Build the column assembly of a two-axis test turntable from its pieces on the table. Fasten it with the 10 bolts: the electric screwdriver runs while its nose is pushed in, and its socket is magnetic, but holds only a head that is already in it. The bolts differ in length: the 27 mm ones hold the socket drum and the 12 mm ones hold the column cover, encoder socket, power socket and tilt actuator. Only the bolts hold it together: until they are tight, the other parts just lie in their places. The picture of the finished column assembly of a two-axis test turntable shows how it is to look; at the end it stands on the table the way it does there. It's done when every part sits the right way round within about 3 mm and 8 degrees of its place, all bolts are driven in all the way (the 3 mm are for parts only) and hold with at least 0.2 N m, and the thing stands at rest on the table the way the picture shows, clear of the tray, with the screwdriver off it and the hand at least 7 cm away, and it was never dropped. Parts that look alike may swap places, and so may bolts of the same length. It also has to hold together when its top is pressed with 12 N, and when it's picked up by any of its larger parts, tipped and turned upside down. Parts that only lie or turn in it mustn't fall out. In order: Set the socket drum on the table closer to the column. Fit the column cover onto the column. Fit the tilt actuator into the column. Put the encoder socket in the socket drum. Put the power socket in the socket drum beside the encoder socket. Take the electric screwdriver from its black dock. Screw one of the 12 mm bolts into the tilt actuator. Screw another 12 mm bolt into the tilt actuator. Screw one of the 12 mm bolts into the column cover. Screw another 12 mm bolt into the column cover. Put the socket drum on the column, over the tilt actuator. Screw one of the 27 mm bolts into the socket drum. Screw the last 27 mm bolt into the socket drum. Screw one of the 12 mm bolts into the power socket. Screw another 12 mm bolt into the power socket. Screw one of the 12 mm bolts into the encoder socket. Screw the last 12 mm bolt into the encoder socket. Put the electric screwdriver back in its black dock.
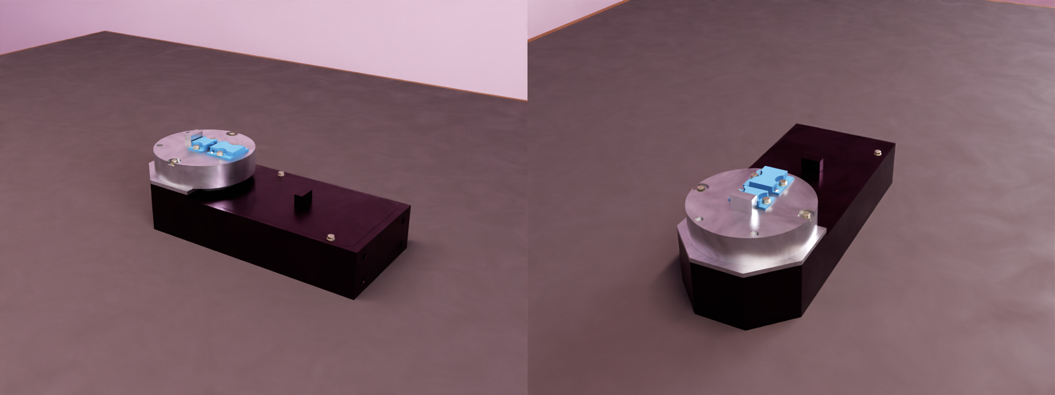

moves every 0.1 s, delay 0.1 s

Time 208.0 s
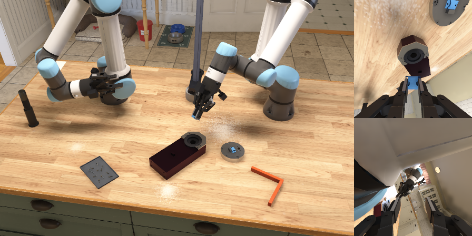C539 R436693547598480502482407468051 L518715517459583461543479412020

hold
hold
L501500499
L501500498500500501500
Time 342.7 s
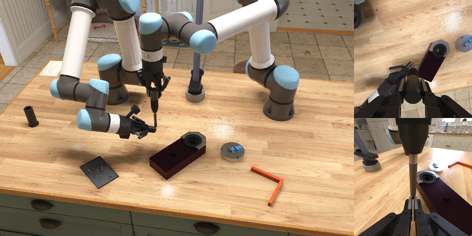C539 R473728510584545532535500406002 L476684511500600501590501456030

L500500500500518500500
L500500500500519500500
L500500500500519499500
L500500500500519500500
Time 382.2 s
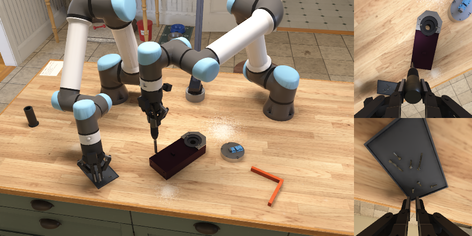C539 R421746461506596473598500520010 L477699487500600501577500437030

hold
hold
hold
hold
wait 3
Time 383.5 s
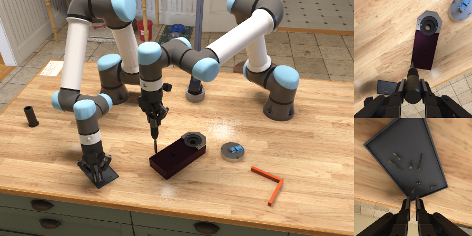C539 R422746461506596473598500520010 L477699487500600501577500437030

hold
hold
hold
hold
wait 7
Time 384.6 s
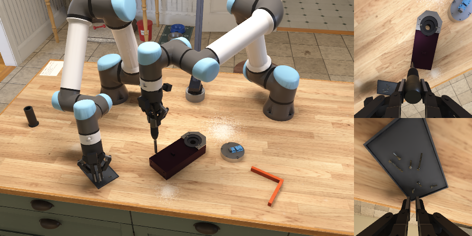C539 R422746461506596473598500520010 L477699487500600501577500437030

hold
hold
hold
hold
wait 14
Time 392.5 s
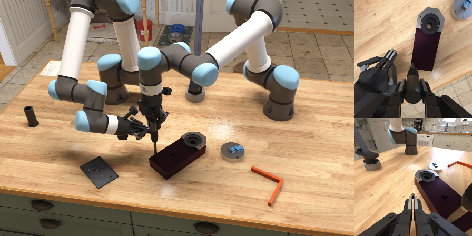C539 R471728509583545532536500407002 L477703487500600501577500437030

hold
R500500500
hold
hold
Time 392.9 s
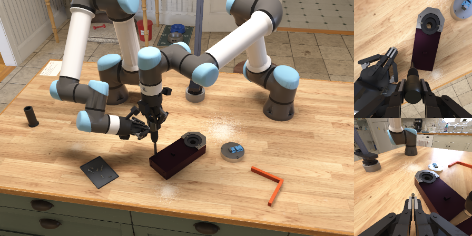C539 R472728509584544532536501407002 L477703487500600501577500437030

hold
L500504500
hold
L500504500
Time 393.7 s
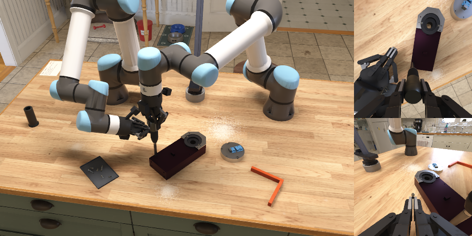C539 R472728509584544532536501407002 L476703487501600501577500437030

L501504500
hold
hold
L500504500
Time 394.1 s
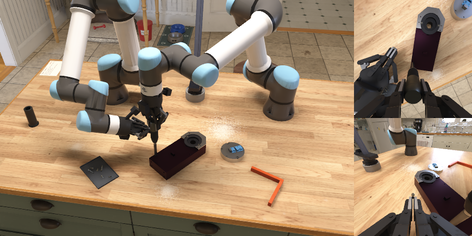C539 R472728509584544532536501407002 L477703487500600501577501437030

hold
L500504501
hold
hold
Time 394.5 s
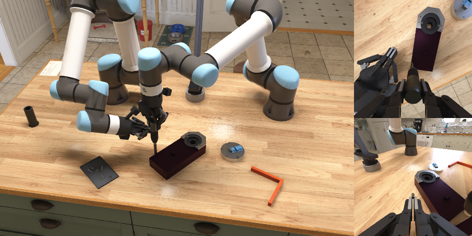C539 R472728509584544532536501407002 L477704487500600501577500437030

L500504500
hold
hold
hold
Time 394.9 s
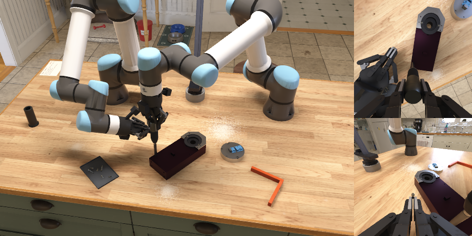C539 R472728509584544532536501407002 L476704487501600501577500437030

hold
hold
hold
hold
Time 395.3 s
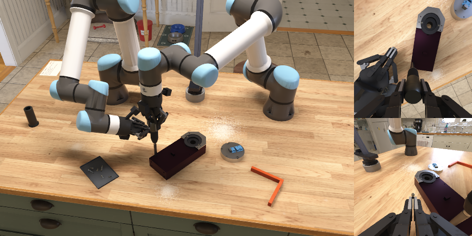C539 R472728509584544532536501407002 L476704487501600501577500437030

hold
hold
hold
hold
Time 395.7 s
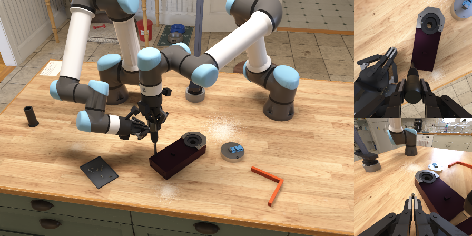C539 R472728509584544532536501407002 L476704487501600501577500437030

hold
hold
hold
hold
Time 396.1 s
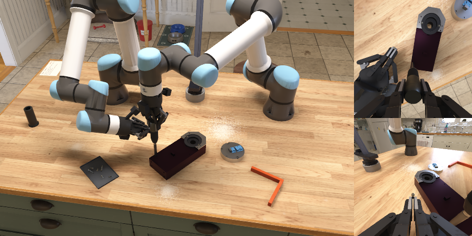C539 R472728509584544532536501407002 L476704487500600501578500437030

hold
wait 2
L501499500
L501493500
L501488501500501500500
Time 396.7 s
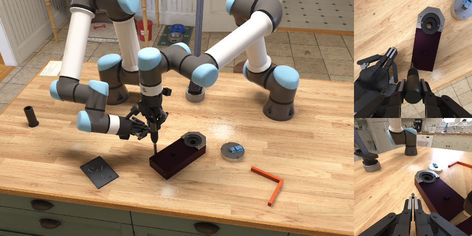C539 R472728509584544532536501407002 L477703487500600501577500437030

L500481503500503500500
L499477508500508500500
L499474514500514500500
L499469519500520500500
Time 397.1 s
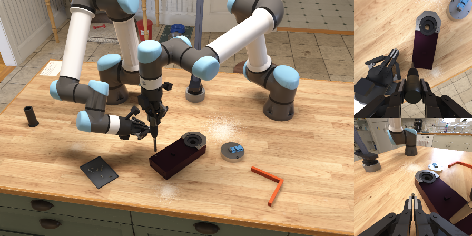C539 R472728509584544532536501407002 L477696489500600501573500432030

L499466523500524500500
L498469528500529500500
L498474533500534500500
L499486533500533499500
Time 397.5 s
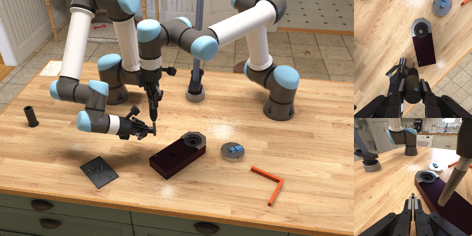C539 R472728509584544532536501407002 L476683499500600500544500410030

L499495529500529500500
L500504519501519500500
L501508508501508500500
L500506502
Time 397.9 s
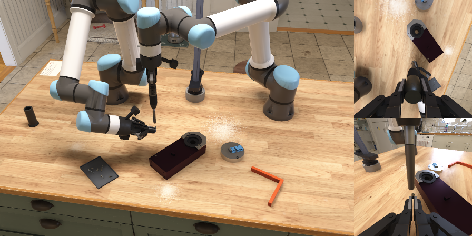C539 R472728509584544532536501407002 L476680511500600500503500400030

hold
hold
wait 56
L500500500
L501503497
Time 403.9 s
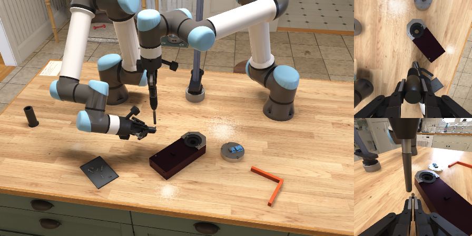C539 R472728509584544532536501407002 L476682512500600501501501400030

L501504495
L500504495
L500503497
L500502499
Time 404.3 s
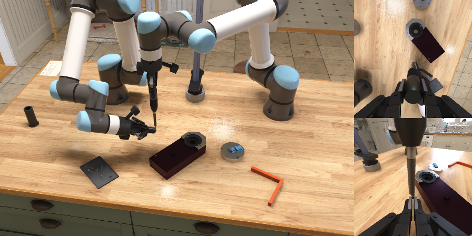C539 R472728509584544532536501407002 L476683510500600501501501400030

L500501500
hold
L501500500
hold
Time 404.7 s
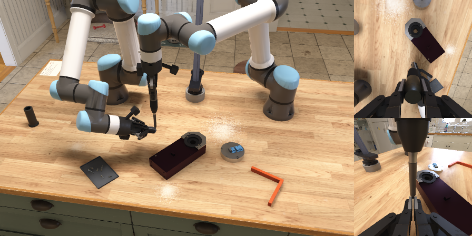C539 R472728509584544532536501407002 L476684510500600501501501400030

hold
L500500501
L499501501500498500500
L499501500500491500500
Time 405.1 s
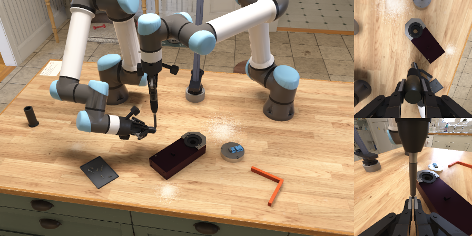C539 R472728509584544532536501407002 L476685510500600500502500400030

L500500498501484500500
R500499500 L501500498500481501500
L501501499500481501500
L501501499499481500500
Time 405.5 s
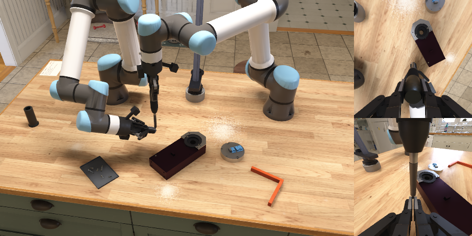C539 R472728509584544532535501407002 L476685510500600501526501403030

L501500500499481500500
L501500501499481500500
L500500501499481500500
L500500501500481499500
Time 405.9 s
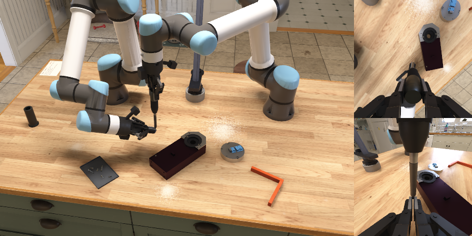C539 R472728509584544532535501406002 L477685510499600501553501415030

L500500500500481499500
L500500500500482500500
L500500500500482500500
L500500500499482500500
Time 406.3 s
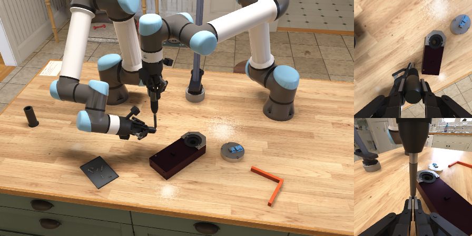C539 R472728509584544532536501407002 L476685510499600501575501434030

L500500500499481500500
L501500500500481499500
L501500500500481499500
L500500501500481500500
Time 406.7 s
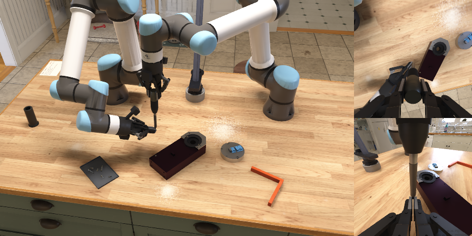C539 R472728509584544532535501406002 L477685510499600501591501459030

L500499501500482499500
L499499500500482499500
L500499500500481499500
L500499500500481500500
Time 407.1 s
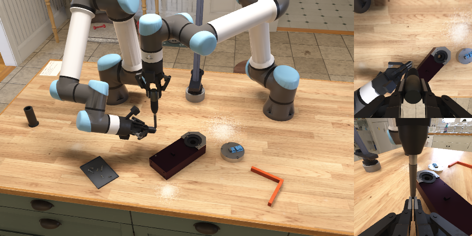C539 R472728509584544532536501407002 L476685510499600501599501486030

L500499500500481500500
L499499500500481499500
L499499500500485499500
L500499500499495500500
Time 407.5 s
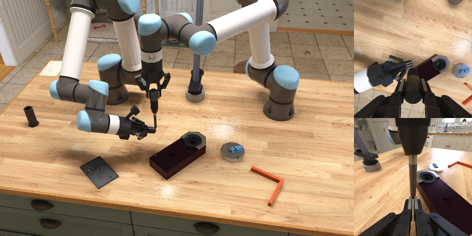C539 R472728509584544532536501407002 L476685510500600501599500515030

L500499500499502500500
L500499500
L500499500500501500500
hold
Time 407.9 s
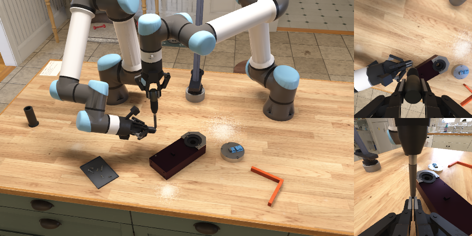C539 R472728509584544532535501406002 L476685510499600501599500515030

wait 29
R500500500500500500504
hold
hold
R497498498 L501495499
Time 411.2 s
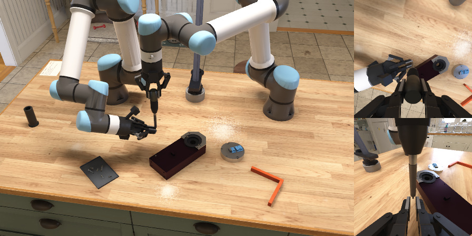C539 R472728509584544532536501407010 L476685510499600500599500515030

R492495496 L504491498500502500500
R484492494 L511494494500508500500
R479490493 L520502489500514500500
R482490494 L528508483500519500500
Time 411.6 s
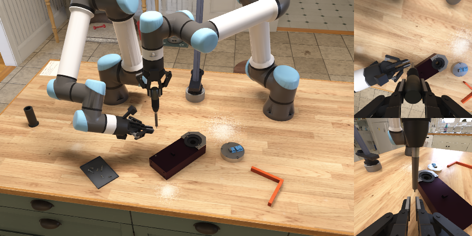C539 R469726508584544532535501406010 L478683509499600500600501509030

R489492495 L533511479500522500500
R495496497 L535513476500524499500
L535513476499525499500
R500500500 L536513478499525499500
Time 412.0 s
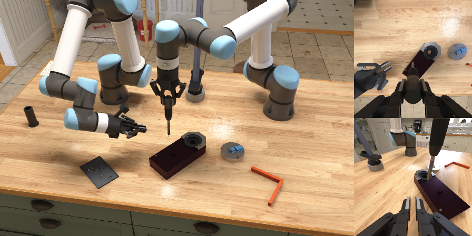C539 R463723505584544532535500406010 L492688500499600501597501477030

L536513479500524499500
L532513482500521499500
L525513486500516500500
L516512492499510500500
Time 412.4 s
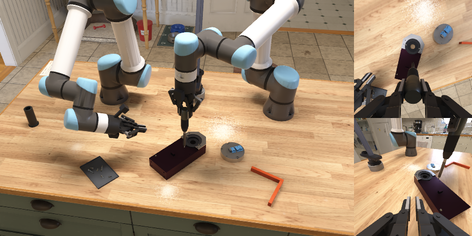C539 R463723505584544532535501406010 L507694491500600501583501444030

L507511497
L501506500500501499500
L500502500
hold
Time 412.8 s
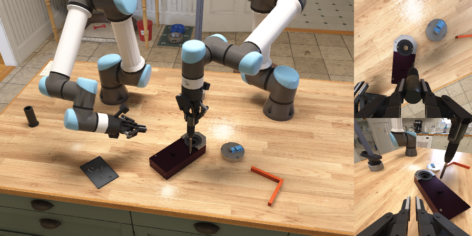C539 R463723505584544532535501407010 L512699489500600500577500436030

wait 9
L500499500
hold
hold
hold
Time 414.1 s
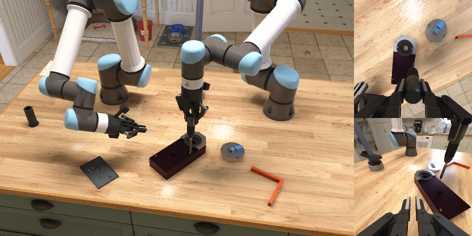C539 R463723505584544532536501407010 L512699489500600501577500437030

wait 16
L500500500
L500502499
L500503499
L500503500
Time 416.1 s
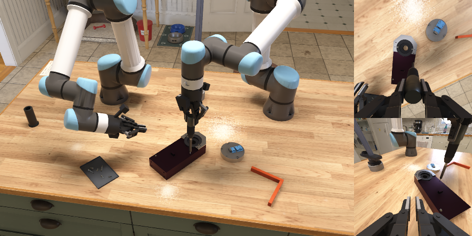C539 R463723505584544532536501407010 L512699489500600500577500436030

hold
L499501500
hold
hold
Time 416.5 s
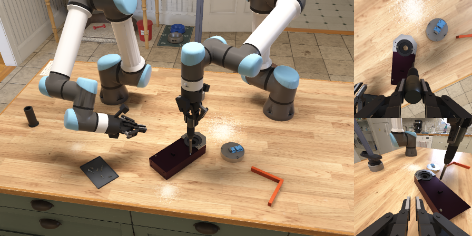C539 R463723505584544532536501407010 L511700489500600500577500437030

hold
L501501501
L501501502
L500500502
L499500501
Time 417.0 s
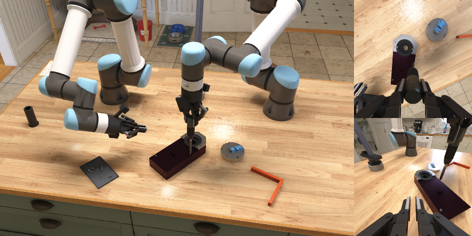C539 R463723505584544532536501407010 L512700489500600500577500437030

L498500499
hold
L500499499
L502499499
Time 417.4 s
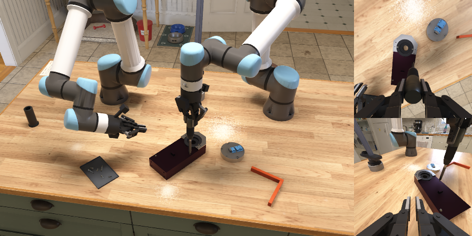C539 R463723505584544532536501407010 L511701489501600501577500437030

L502499500
L501499501
L499500502
L498500501
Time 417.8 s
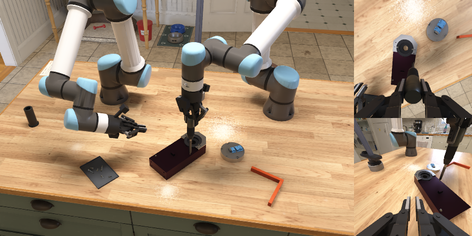C539 R463723505584544532536501407010 L512701489500600501577500436030

L498500499
hold
L501500499
L502500500
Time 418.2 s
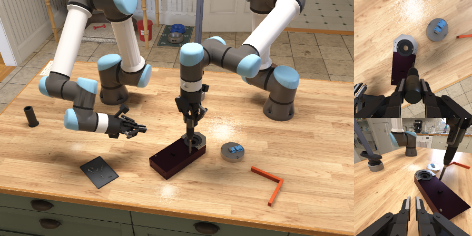C539 R463723505584544532536501407010 L511701489501600501577500437030

hold
L500500500
L500500500
hold
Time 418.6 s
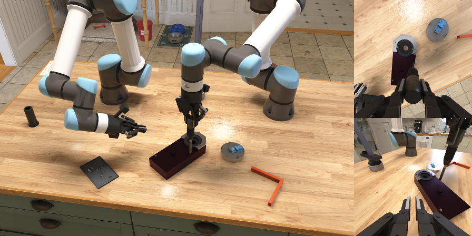C539 R463723505584544532536501407010 L511701489500600501577500437030

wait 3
L500500500
L500502500
L500503500
L500503500
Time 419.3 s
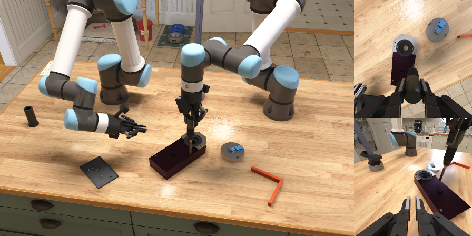C539 R463723505584544532536501407010 L511702489500600501577500437030

L500503500
L499504500
L500505500
hold
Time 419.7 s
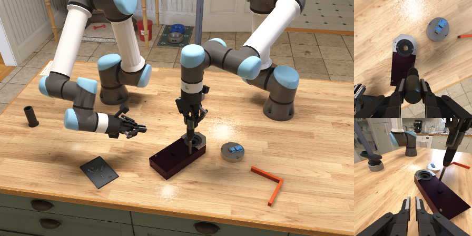C539 R463723505584544532536501407010 L511703489500600501577500437030

hold
hold
L500504500
hold
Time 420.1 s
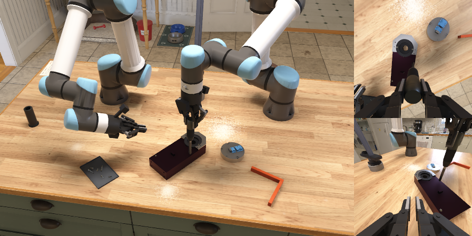C539 R463723505584544532536501407010 L511703489500600501577500437030

hold
hold
hold
hold
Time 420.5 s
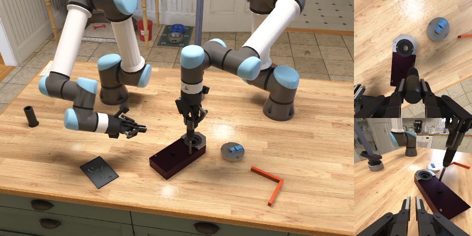C539 R463723505584544532536501407010 L511703489500600501577500437030

hold
hold
L500504500
hold
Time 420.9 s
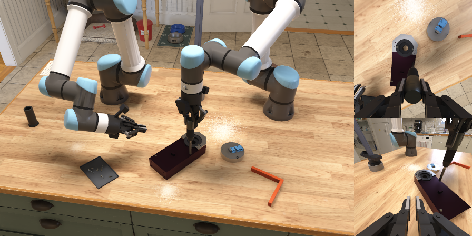C539 R463723505584544532536501407010 L511703489500600501577500437030

hold
hold
L500504501
hold
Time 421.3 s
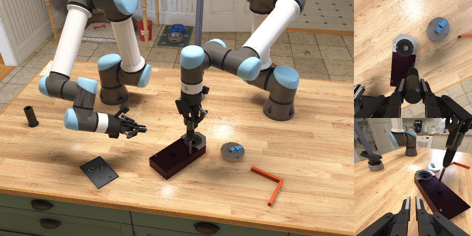C539 R463723505584544532536501407010 L511703489501600501577500437030

L500504500
hold
hold
hold
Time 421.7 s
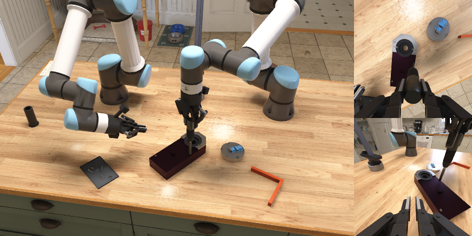C539 R463723505584544532536501407010 L511703489501600501577500437030

hold
hold
L500504500
hold
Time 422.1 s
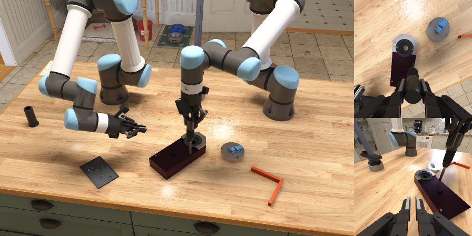C539 R463723505584544532536501407010 L511703489501600501577500437030

hold
L501504500
hold
hold
